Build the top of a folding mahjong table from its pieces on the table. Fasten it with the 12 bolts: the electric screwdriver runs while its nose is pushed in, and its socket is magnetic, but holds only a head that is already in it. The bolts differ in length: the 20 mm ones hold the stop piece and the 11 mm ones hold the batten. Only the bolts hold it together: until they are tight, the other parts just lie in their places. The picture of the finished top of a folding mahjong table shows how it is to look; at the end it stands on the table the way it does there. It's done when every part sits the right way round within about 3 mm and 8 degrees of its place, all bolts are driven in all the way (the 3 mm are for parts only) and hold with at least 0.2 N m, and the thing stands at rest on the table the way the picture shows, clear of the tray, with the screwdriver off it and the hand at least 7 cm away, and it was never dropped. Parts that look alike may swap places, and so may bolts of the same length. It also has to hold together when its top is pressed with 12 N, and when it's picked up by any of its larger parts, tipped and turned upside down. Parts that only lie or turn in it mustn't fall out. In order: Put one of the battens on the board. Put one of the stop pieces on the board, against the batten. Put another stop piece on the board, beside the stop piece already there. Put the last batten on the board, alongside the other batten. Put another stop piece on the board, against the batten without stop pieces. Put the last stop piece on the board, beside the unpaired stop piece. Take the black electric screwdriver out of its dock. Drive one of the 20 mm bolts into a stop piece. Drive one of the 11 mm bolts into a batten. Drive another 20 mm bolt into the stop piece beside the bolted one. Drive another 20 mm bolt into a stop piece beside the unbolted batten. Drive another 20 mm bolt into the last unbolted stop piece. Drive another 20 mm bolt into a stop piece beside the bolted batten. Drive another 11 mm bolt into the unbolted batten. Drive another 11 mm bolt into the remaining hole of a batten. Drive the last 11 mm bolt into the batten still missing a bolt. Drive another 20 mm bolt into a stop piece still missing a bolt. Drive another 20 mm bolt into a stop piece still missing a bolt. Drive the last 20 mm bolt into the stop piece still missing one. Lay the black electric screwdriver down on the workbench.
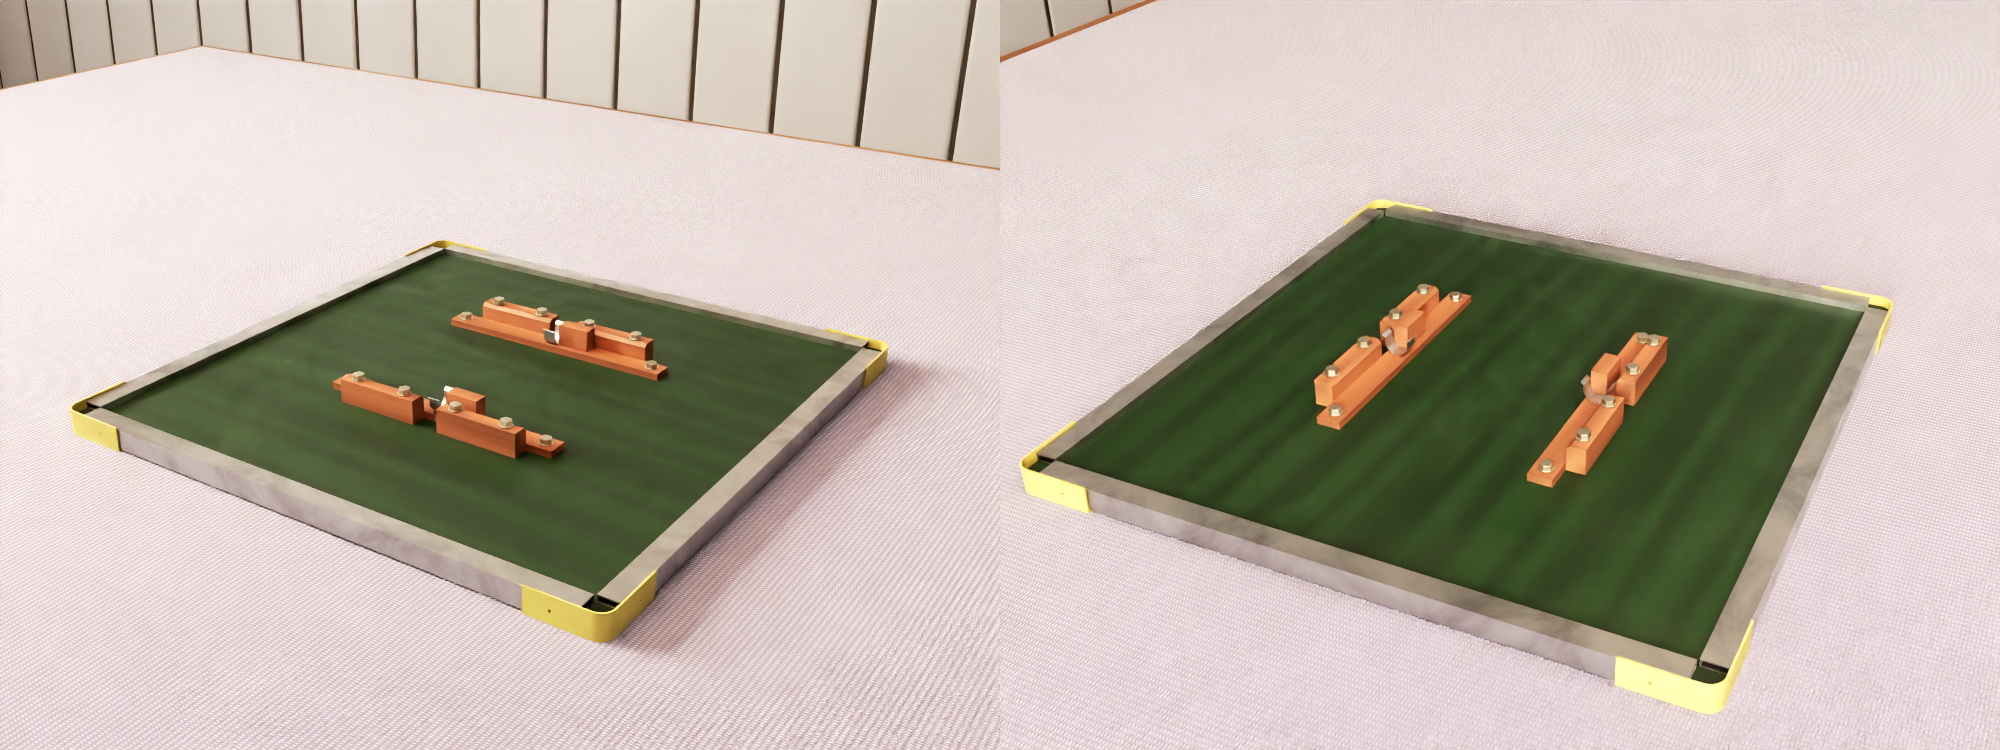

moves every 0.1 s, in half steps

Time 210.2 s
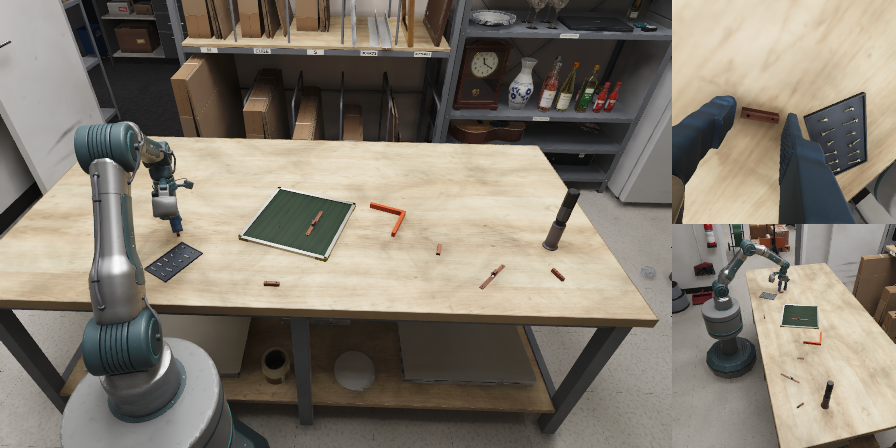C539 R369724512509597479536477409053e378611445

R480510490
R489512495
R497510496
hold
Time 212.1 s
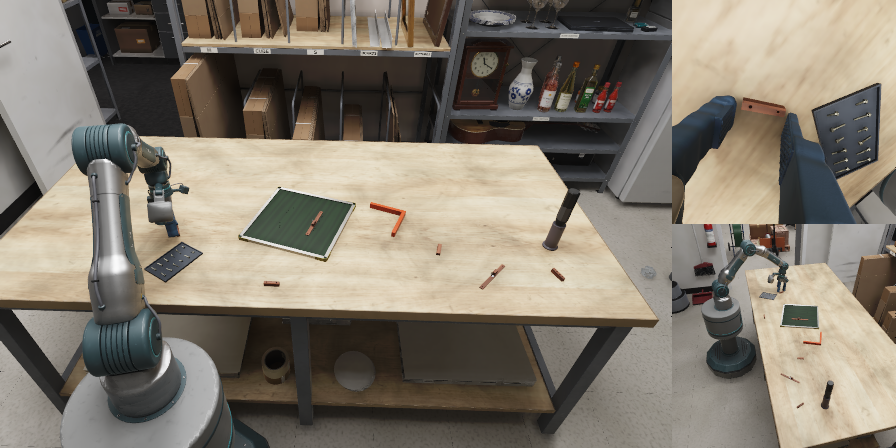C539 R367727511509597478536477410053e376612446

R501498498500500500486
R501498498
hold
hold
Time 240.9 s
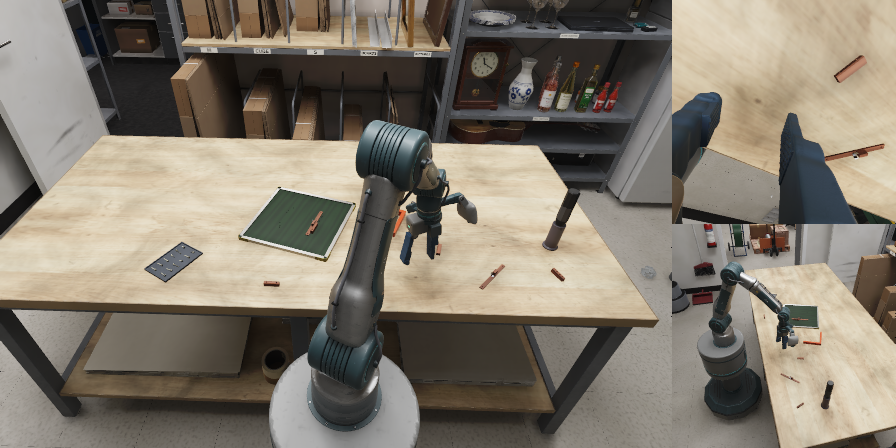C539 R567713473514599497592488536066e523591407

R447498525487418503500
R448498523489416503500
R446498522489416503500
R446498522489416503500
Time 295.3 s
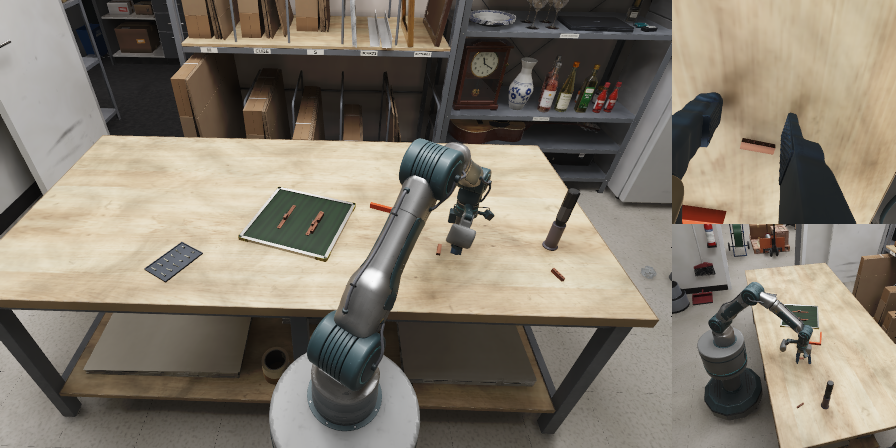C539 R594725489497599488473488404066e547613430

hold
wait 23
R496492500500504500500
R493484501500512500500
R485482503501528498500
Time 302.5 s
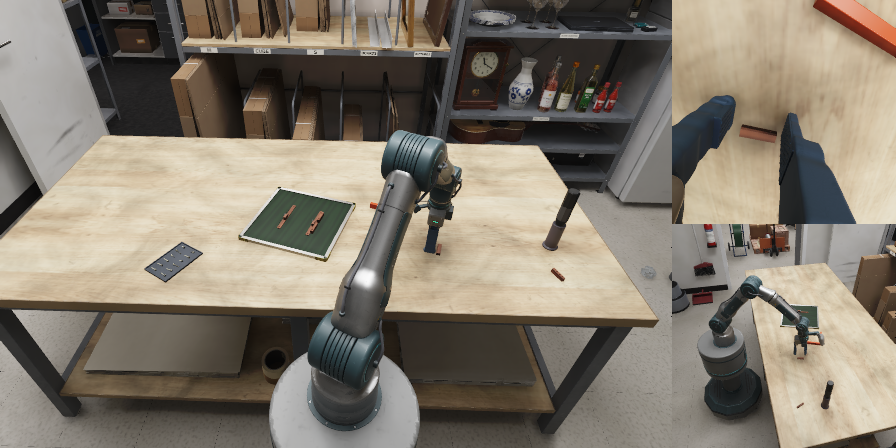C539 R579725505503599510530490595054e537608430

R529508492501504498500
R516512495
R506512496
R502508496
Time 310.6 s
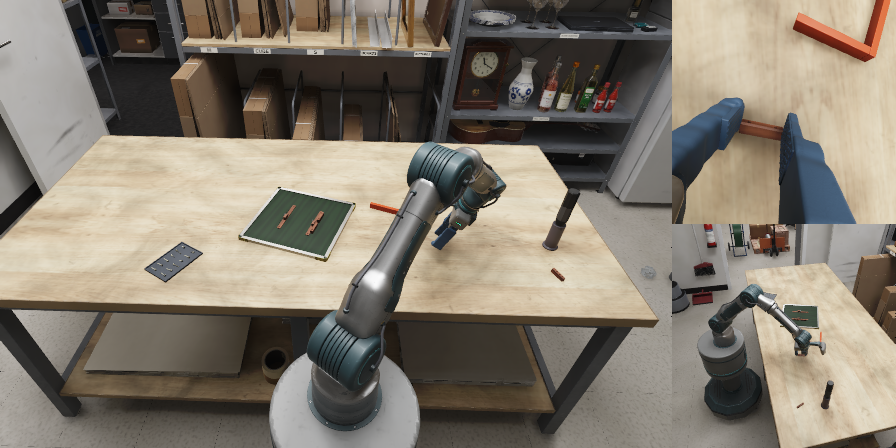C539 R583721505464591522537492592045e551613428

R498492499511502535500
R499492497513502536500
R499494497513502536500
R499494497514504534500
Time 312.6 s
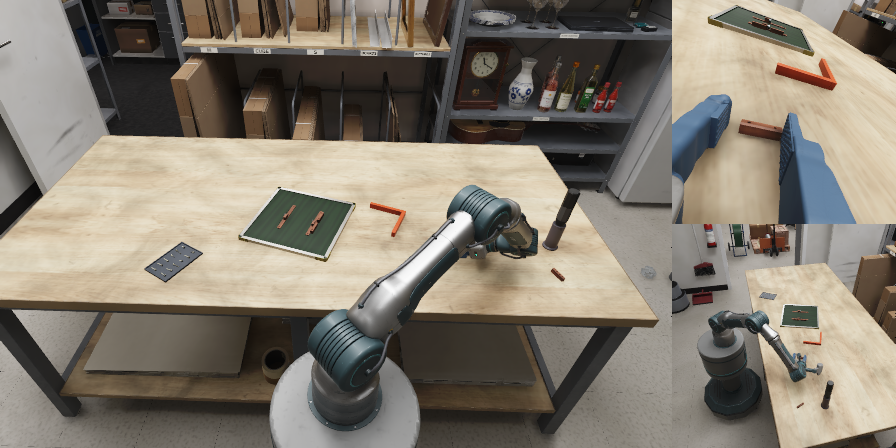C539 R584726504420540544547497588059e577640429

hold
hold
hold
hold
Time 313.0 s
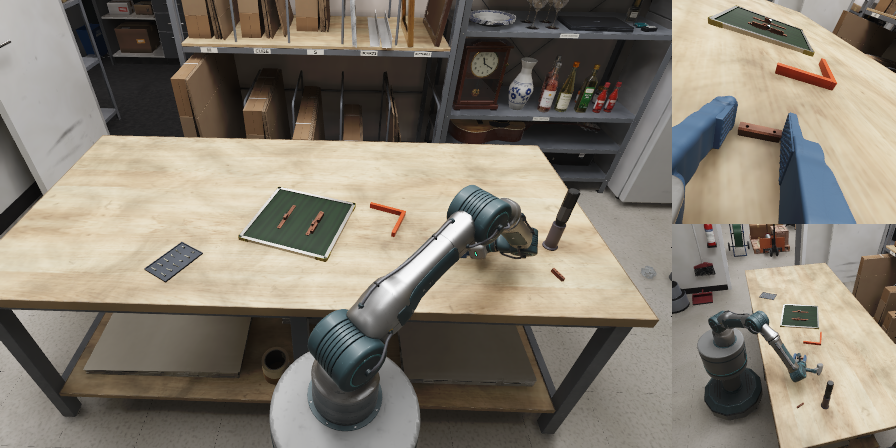C539 R584726504420540544547497588052e577641429

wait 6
R498496499
R498492499
R500488500
R500480500
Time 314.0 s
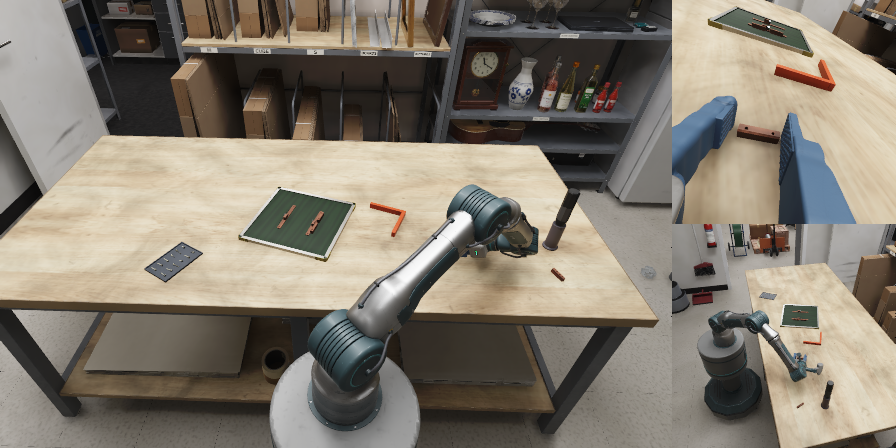C539 R584725504420540544547497588052e577640429

R498476499499500497514
R495472497498500490500
R491476500495498479500
R488482501489498465500
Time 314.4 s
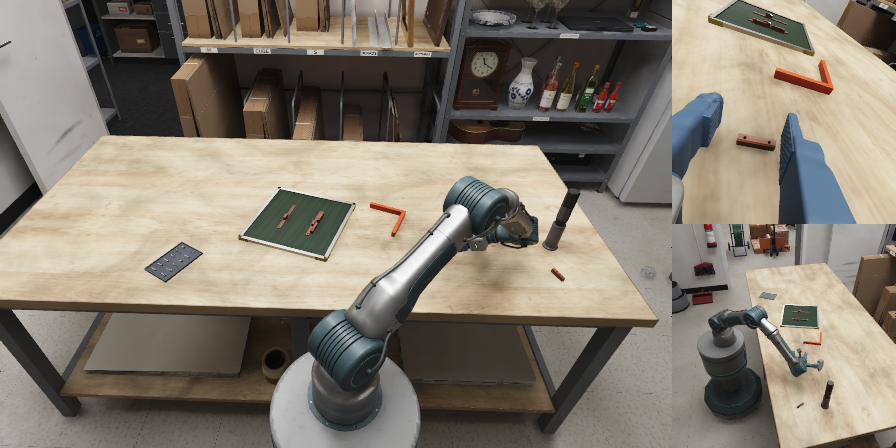C539 R583720504424549542546495589066e574634428

R484490505483500453500
R478492507482500443500
R474494507481500441500
R472496506482502439500
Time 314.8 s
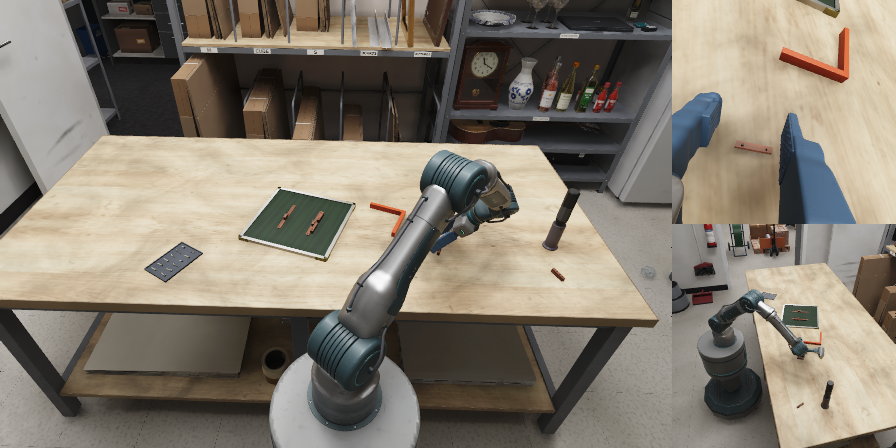C539 R579720506450579534543489590066e559617427

R472500506482502439500
R473500504482504439500
R478500504484504443500
R483498503488504449500
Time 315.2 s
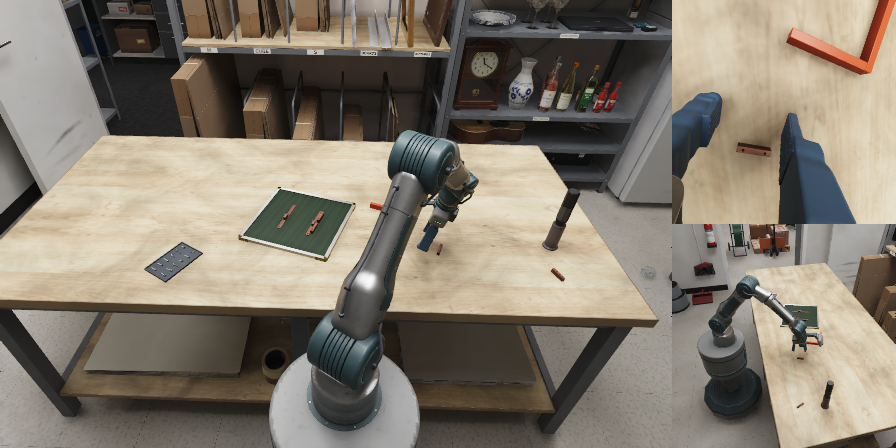C539 R574720507488596525539481590066e540605425

R490502502490504459500
R497506501493504470500
R504510500495504479500
R506512496
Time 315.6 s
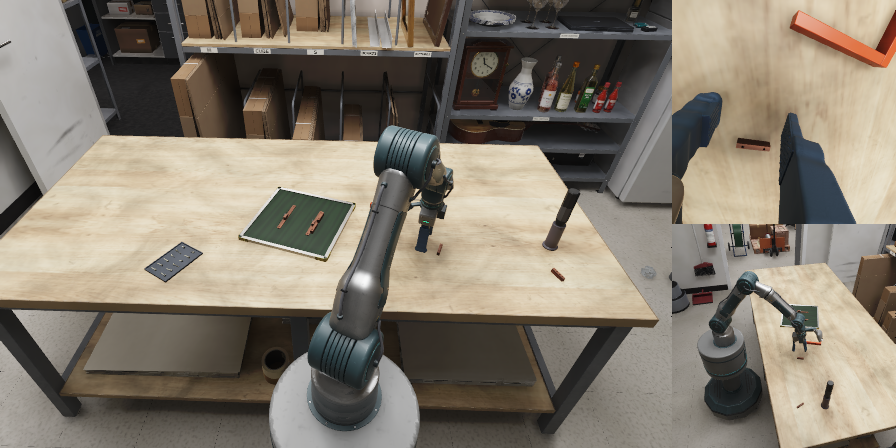C539 R574722508507598521537478590066e533603426

R506510496
hold
R501498498
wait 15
R501496498500500500487
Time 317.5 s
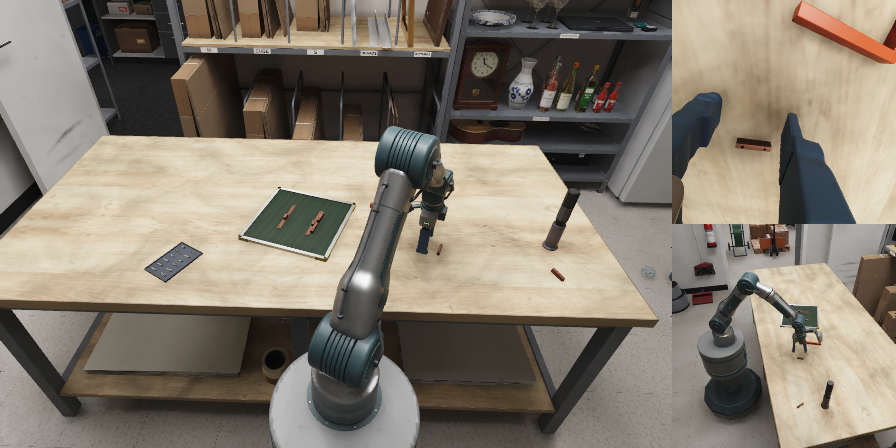C539 R575724508508598520537478590066e533604427

R510496494
R521496490
R530496486500502500500
R532498485
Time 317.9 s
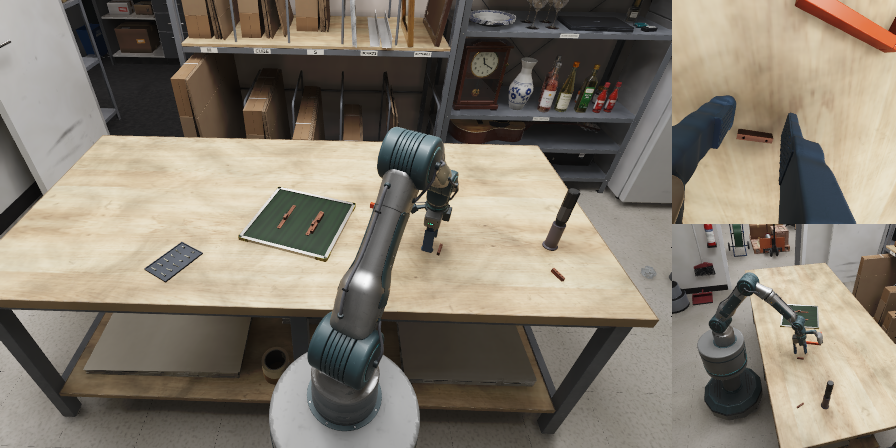C539 R579723506508598520538479590053e535604426

R526506489501502498500
R515512492501502498500
R506512496
R502508496
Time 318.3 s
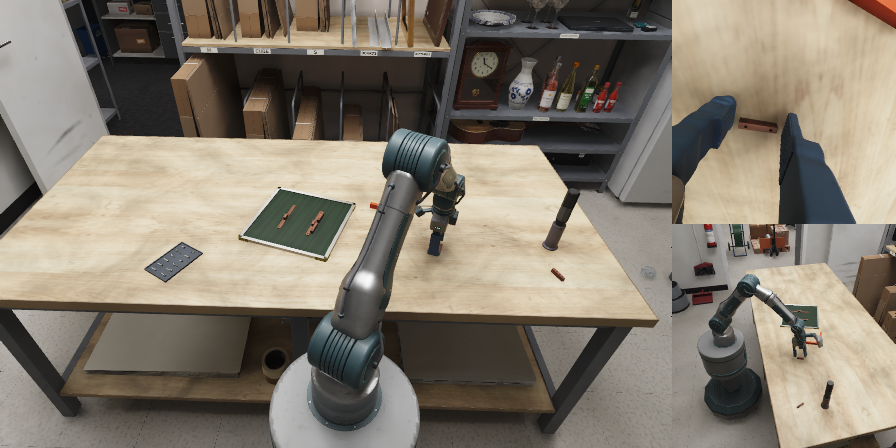C539 R583726505509598520539478590053e538605426

hold
R498498499
hold
R498498499
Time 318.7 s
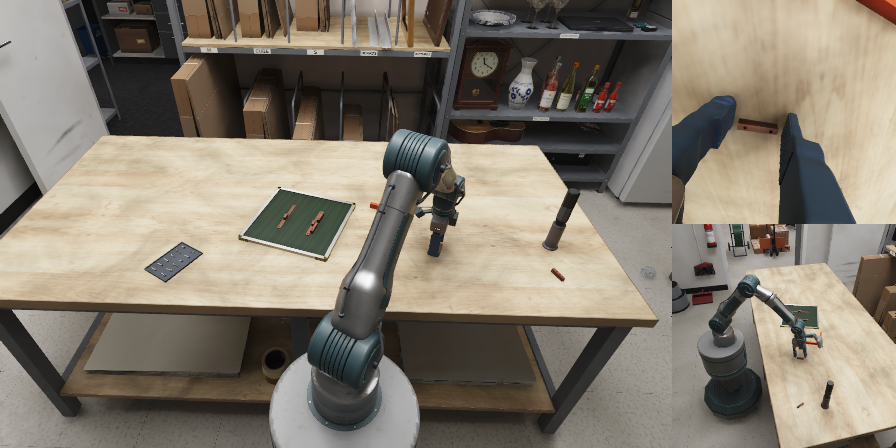C539 R583726505509598520539478590053e538605427

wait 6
R499498497
R499502497
R499504497
hold
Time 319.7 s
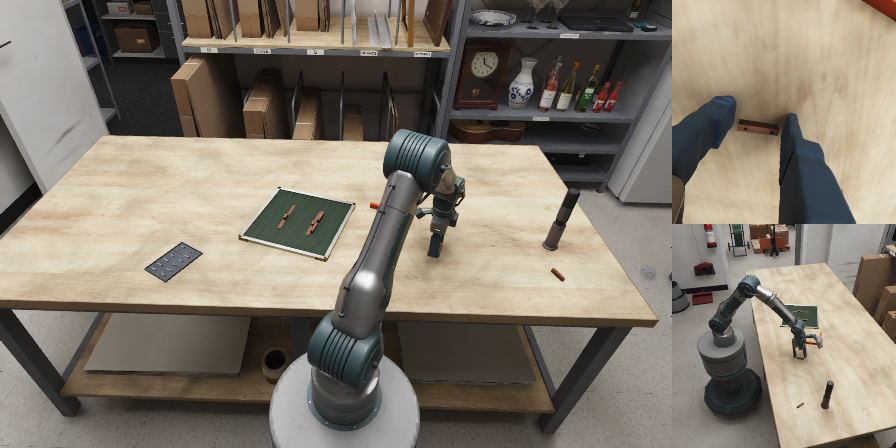C539 R583727504509598520539478590053e538606427

R499500497
R499500497500500500486
hold
hold
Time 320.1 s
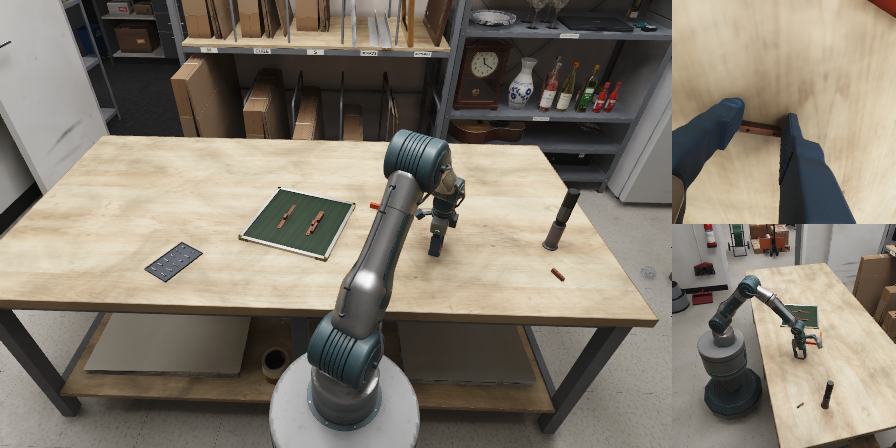C539 R584728504509598520539478590045e538606427

hold
R498496499
R498490499500500500493
R498478499
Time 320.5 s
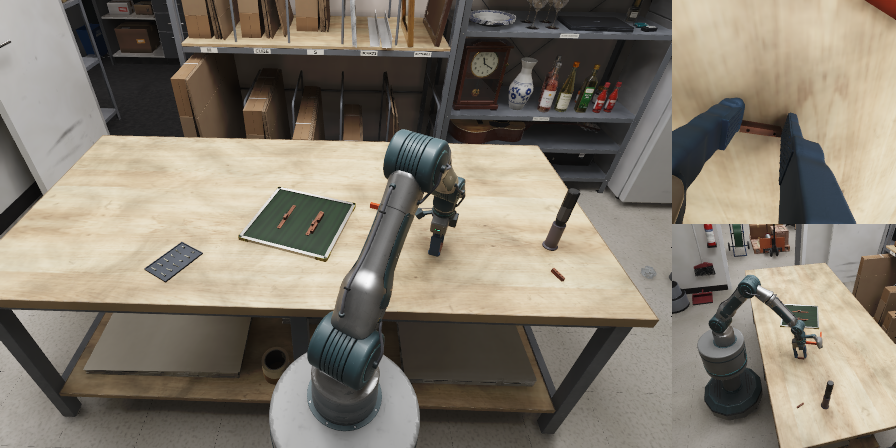C539 R584727504509598520539478590045e538606427

R498472499
R497472496
R498480499
hold
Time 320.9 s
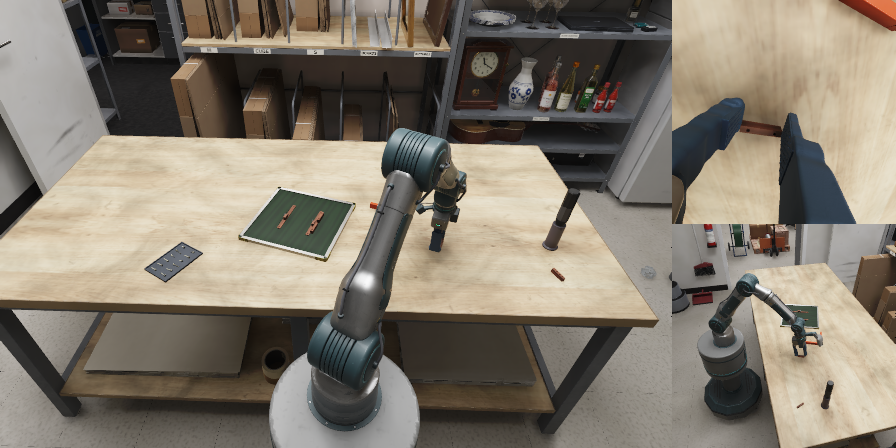C539 R583722504509598520539478590045e537604425

R498496499
hold
hold
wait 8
R496490500
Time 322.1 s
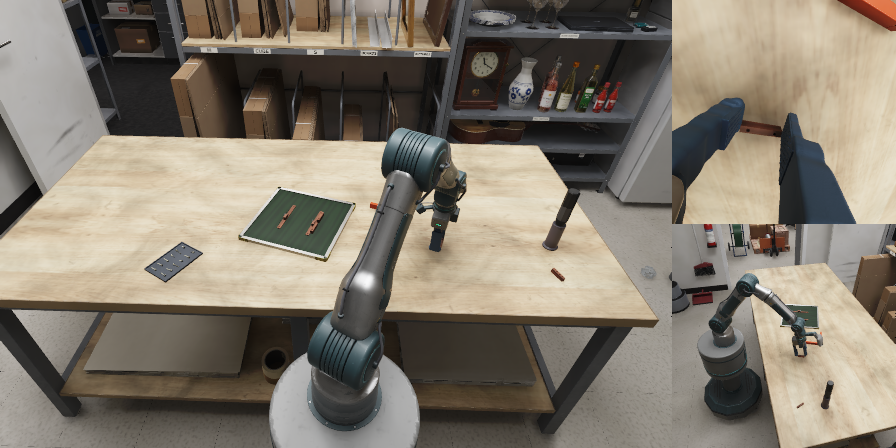C539 R583722504509598520539478590045e537604425

R489480499
R471470503
R449468508
R427472516500498500500
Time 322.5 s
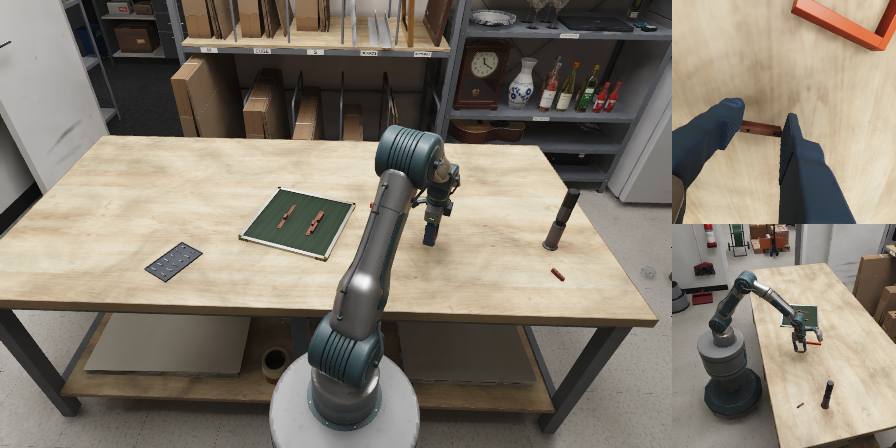C539 R576717506509598520539478590045e533602423

R411476520
R403480522499498502500
R400482523
R400486523501498503500
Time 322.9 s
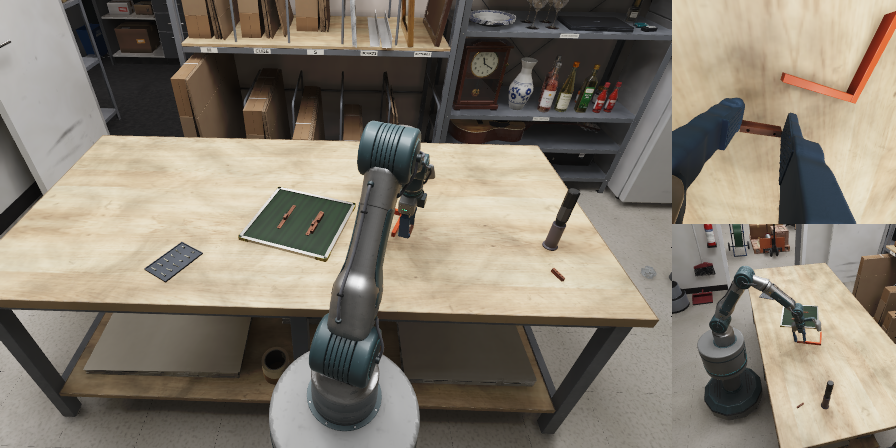C539 R556714511509598520538479590045e524599423

R399486522
R399486522502498501500
R399488522500498500500
R398492524
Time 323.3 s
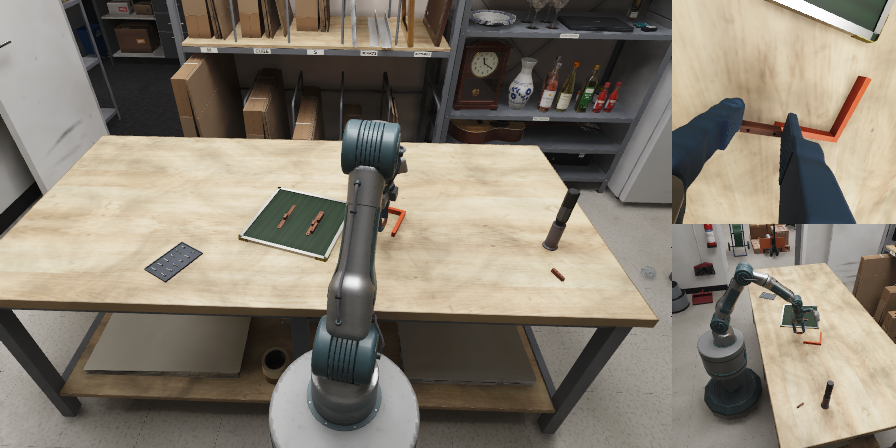C539 R535711516509598520537478590045e515598423

R399494527501498503500
R400494525
R398494524
R398494524500498500500
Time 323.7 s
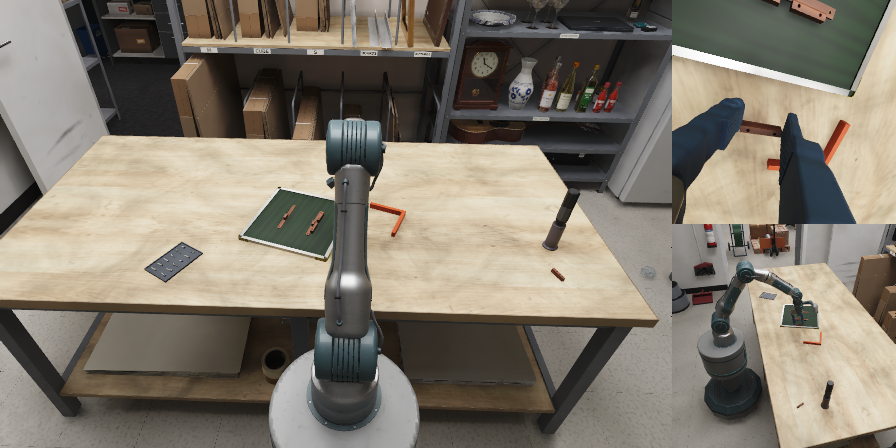C539 R514711522508598520536478591045e507599426

R400496525
R401498526501498503500
R401498526501498503500
R401498526
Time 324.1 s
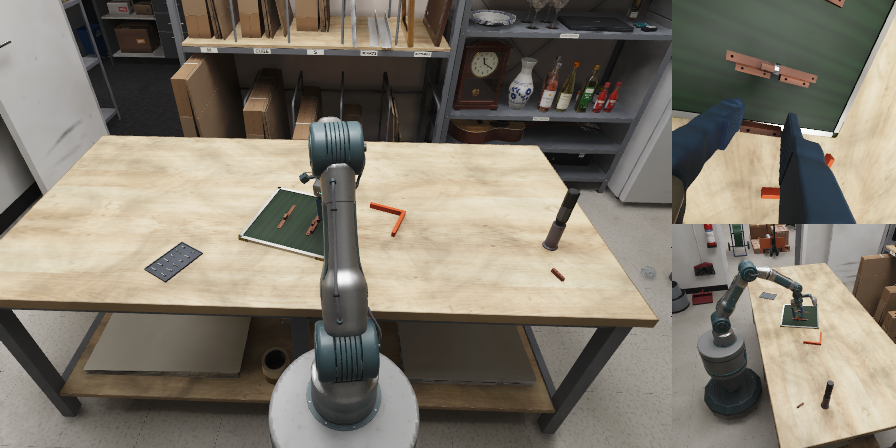C539 R493711528508598520535478591045e499601430

R400500525502498501500
R400500523
R402502524501496503500
R405506523
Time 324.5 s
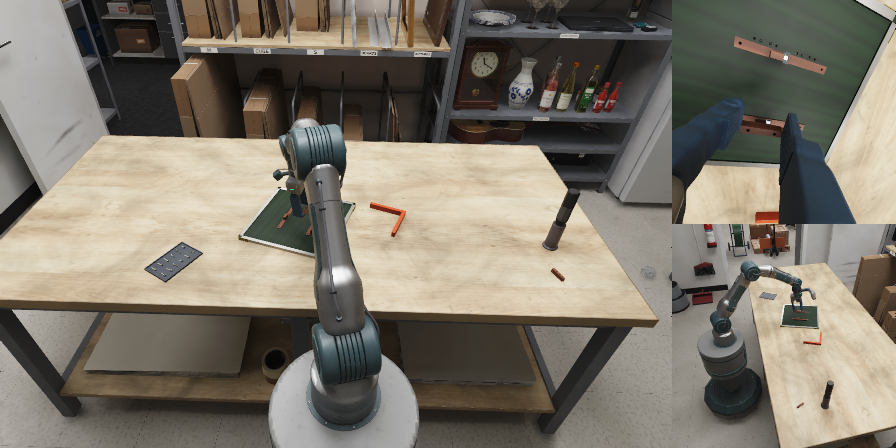C539 R472711533508598521533478592045e490606435

R405512523
R412516518502498501500
R426520514
R444522508
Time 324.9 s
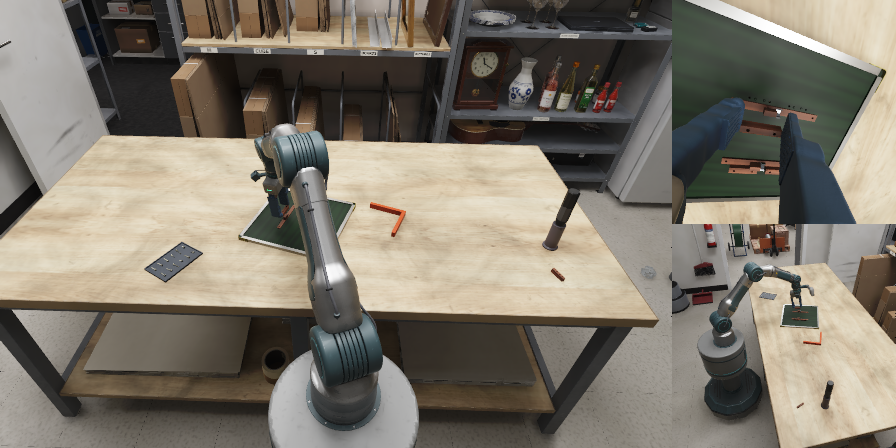C539 R454716537508597521533478592045e481613441

R465526502
R484524501
R496522498
R501512498
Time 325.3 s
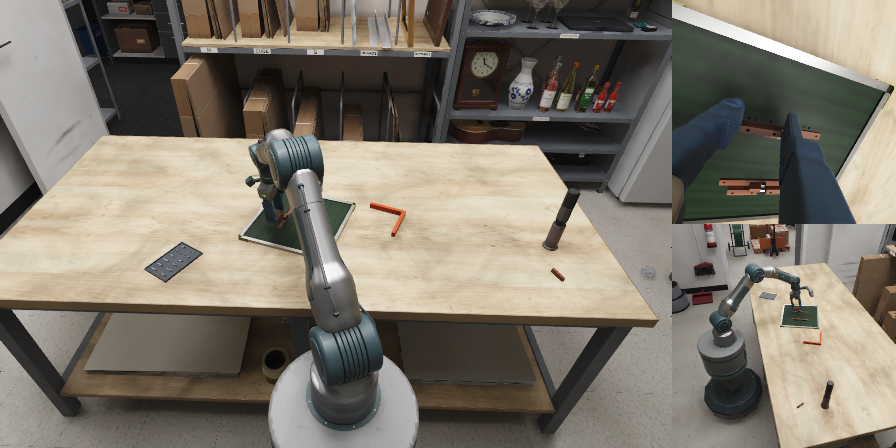C539 R451721538507597521533478592045e478617443

R501504498
hold
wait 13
R501500498
R501506498
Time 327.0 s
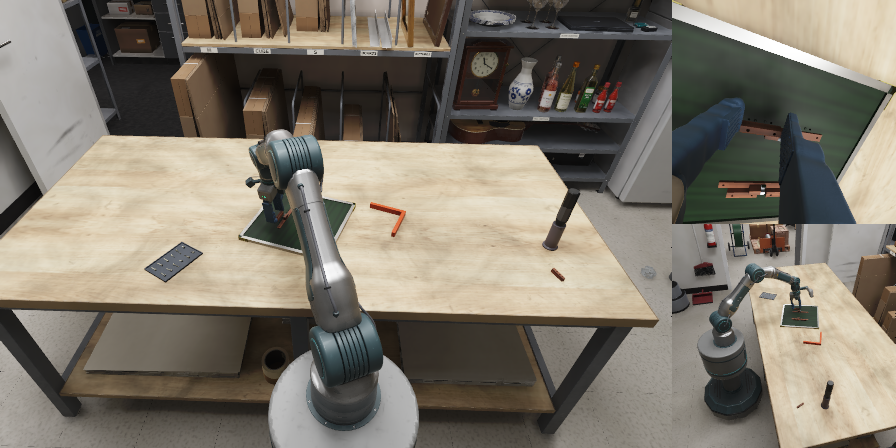C539 R451722538507597521533478592045e478617443

R501510498
R502510501
R502508501
R503506499
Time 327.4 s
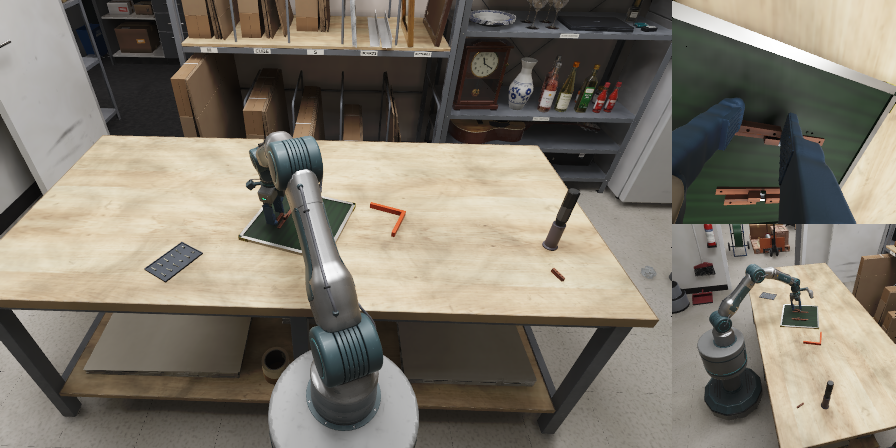C539 R451724538507597521532478592045e477618444

R502502496
R502500496
R504498497
R504500497
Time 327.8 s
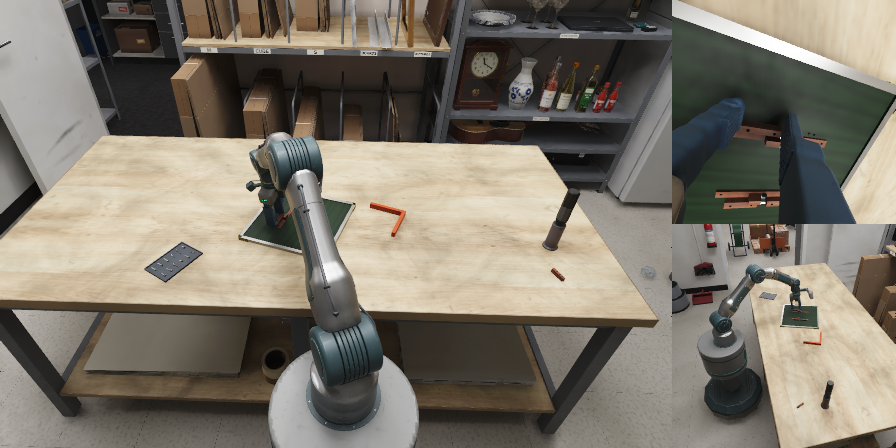C539 R451725538507597521532478592045e477618445

hold
R504500497
hold
R501502498
hold
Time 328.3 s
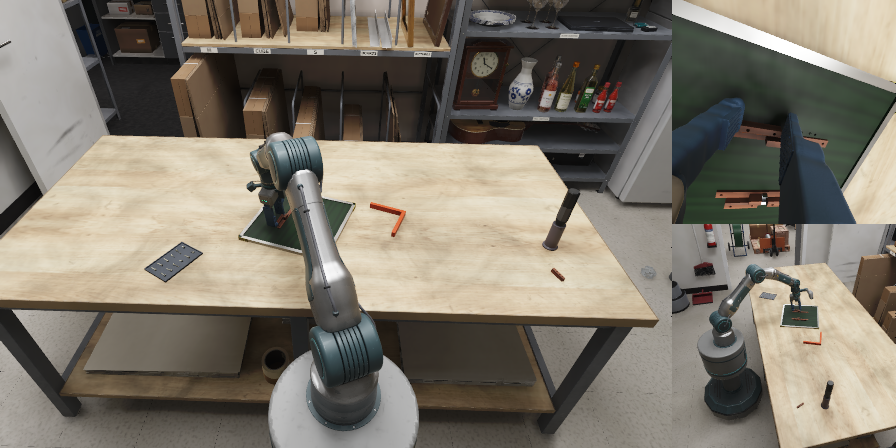C539 R451726538507598521533478592045e477618445

hold
hold
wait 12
R503500499500500500515
R503500499500500500505
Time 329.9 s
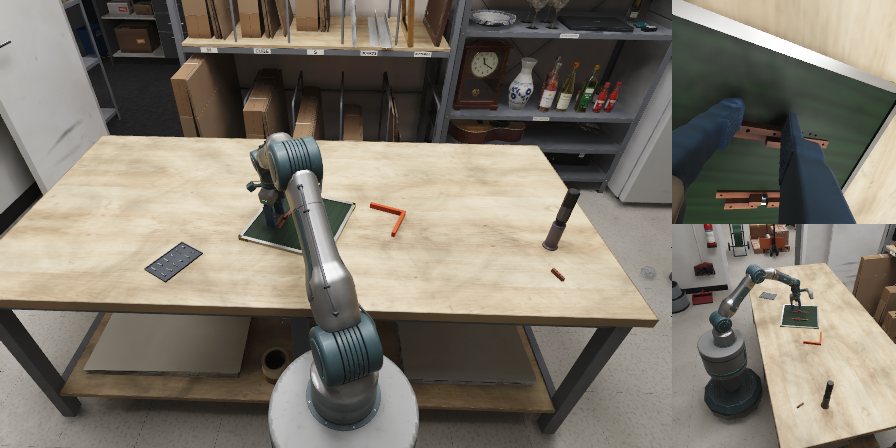C539 R451726538507598520533479592045e477619445

hold
hold
hold
R501494498
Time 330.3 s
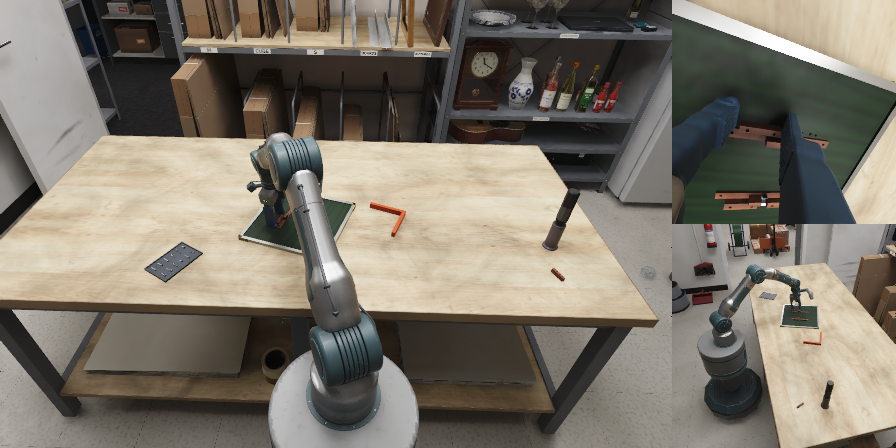C539 R451726538507598520533478592050e477619445

R500492500
R500480500
R501468498
R501464498
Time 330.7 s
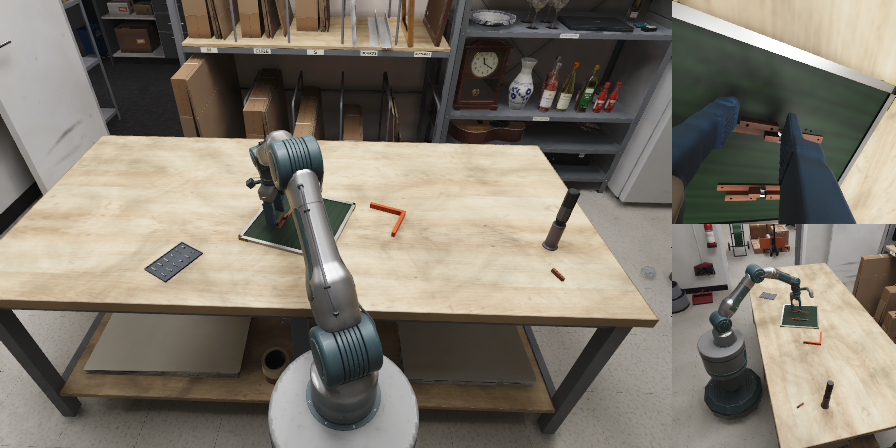C539 R451722538507598521533478592050e478618444

R503468499
R503480499
hold
hold
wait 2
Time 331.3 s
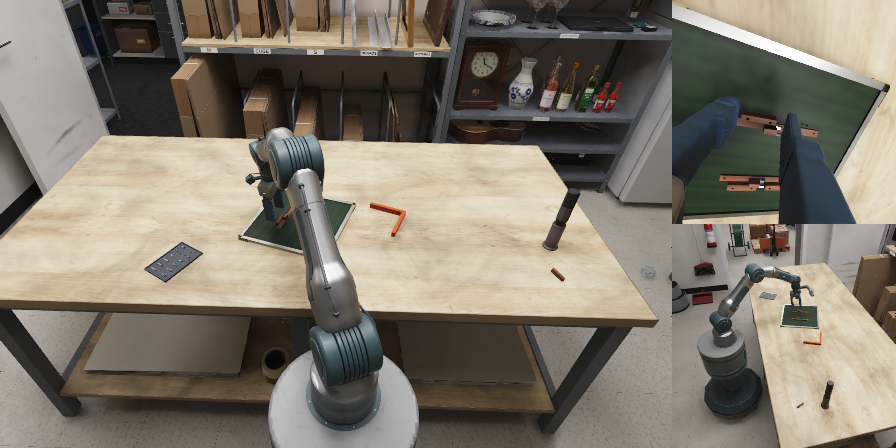C539 R451719538507598521533478592050e478616443

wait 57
R501490498
R501480498
R501472498
R501468498
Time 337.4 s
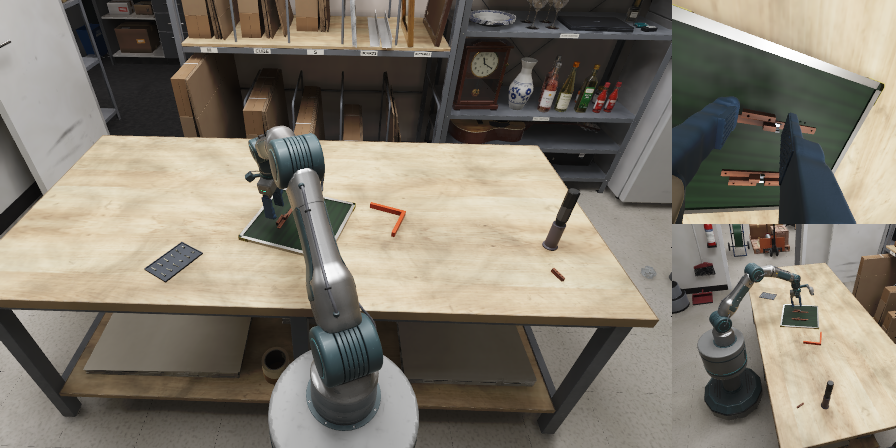C539 R451716538507598521533478592050e478615442

R501470498
R502476496
R503486499
R503492499
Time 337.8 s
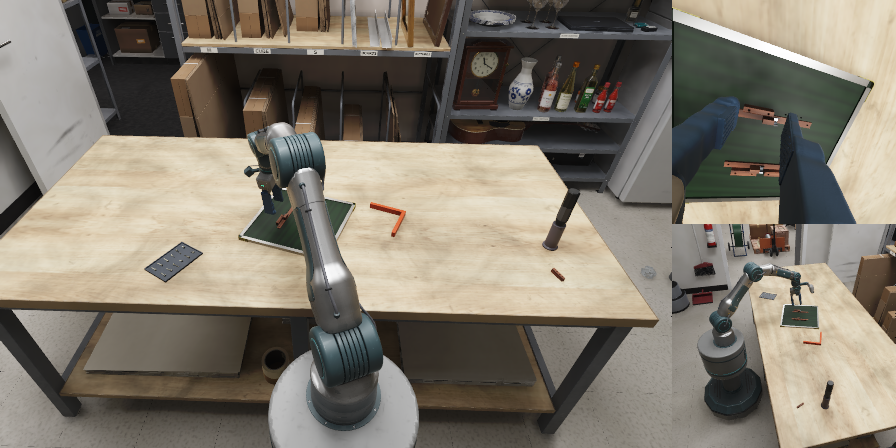C539 R451711538507598521533478592050e479614441

hold
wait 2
B500498500
B500491500
B500478500
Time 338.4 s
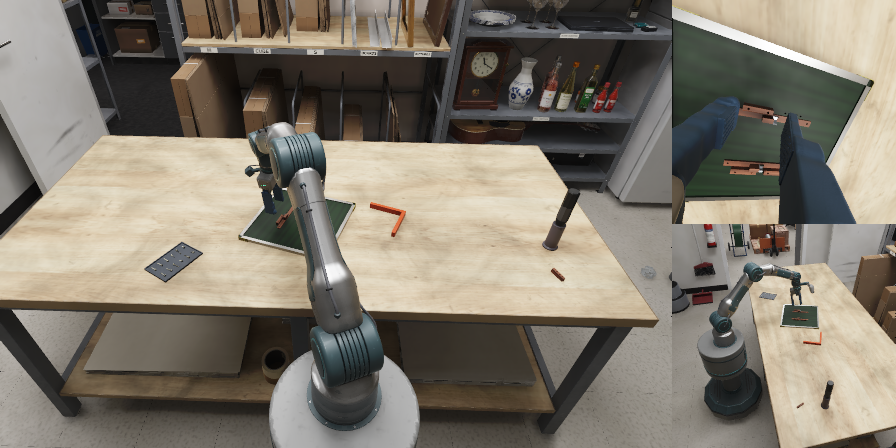C539 R451711538507598521533478592050e480614441

B500464500
B500453500
B500444500
B500438500
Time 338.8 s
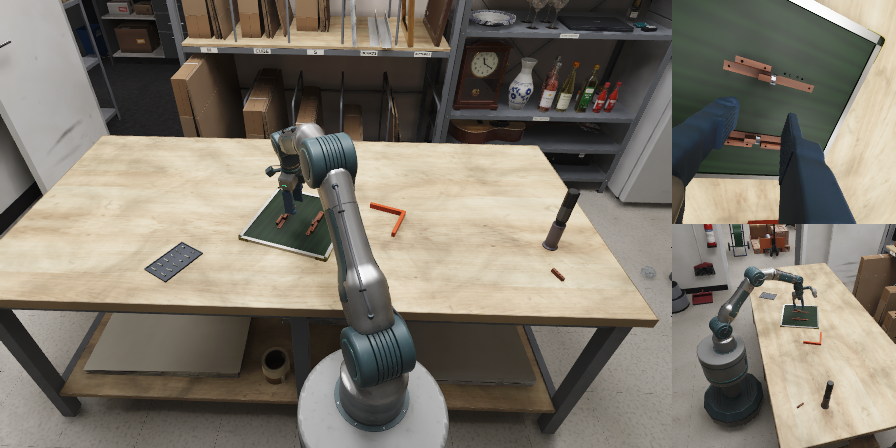C539 R468711537507598521533478592050e499614440

B500436499
B500438499
B500443500
B500451500
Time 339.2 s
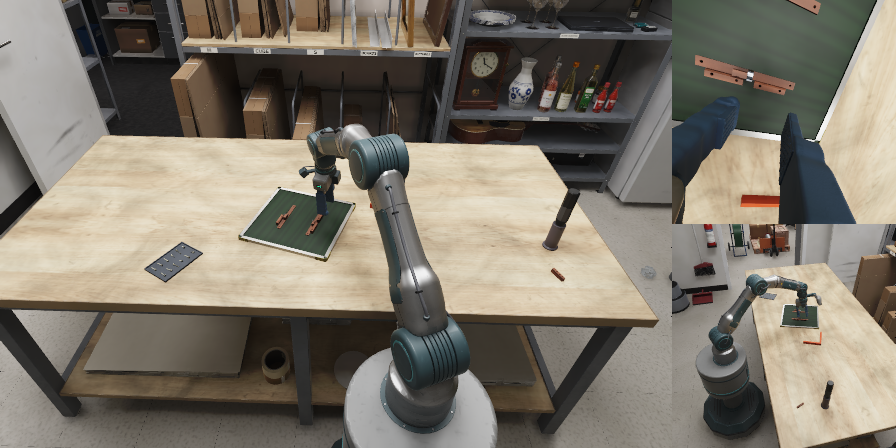C539 R497711537507598521533478592050e524614440

B500462500
B499475500
hold
hold
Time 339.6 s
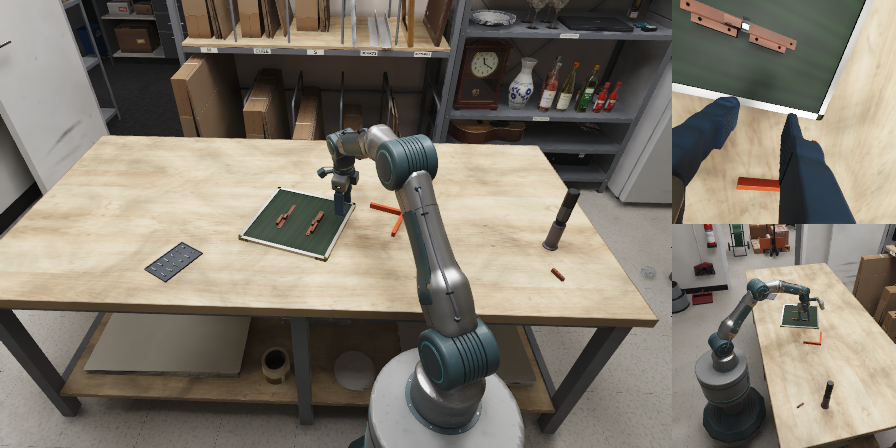C539 R509711536507598521533478592050e536614439

hold
hold
hold
hold
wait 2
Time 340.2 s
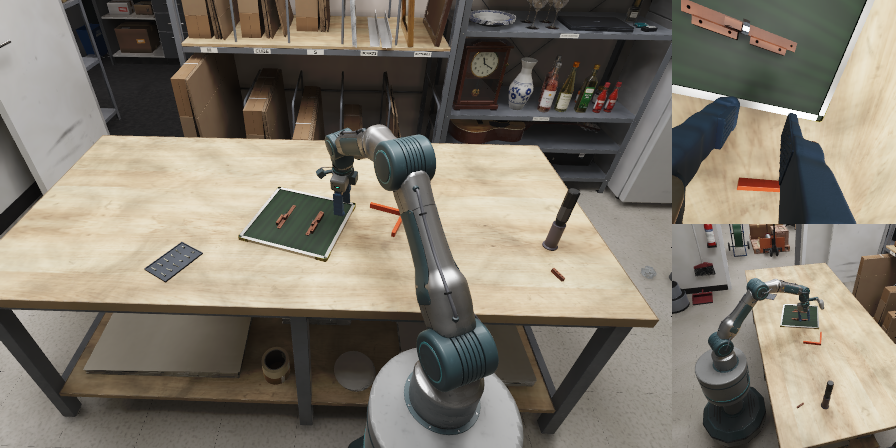C539 R508711536507598521533478592050e535614439

hold
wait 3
R503490495
R502480487
R508470475500490500500
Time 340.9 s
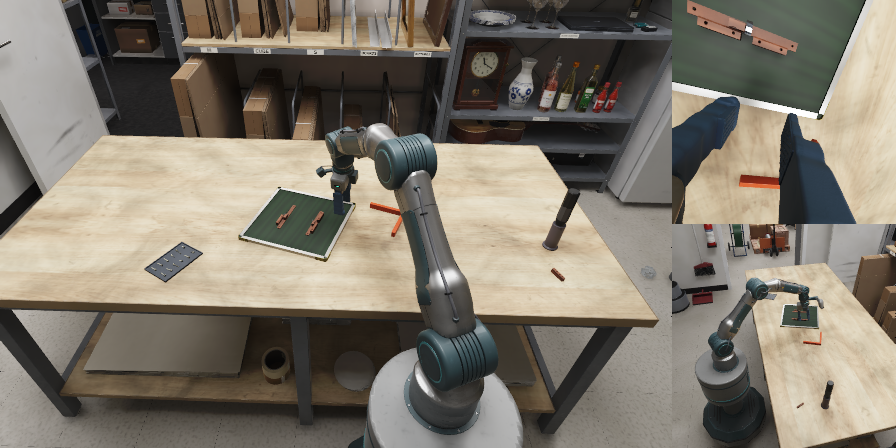C539 R508709535507598521532478592050e536613438

R522468457500472500500
R538472448499454502516
R547478443497442501500
R550486447497434501500
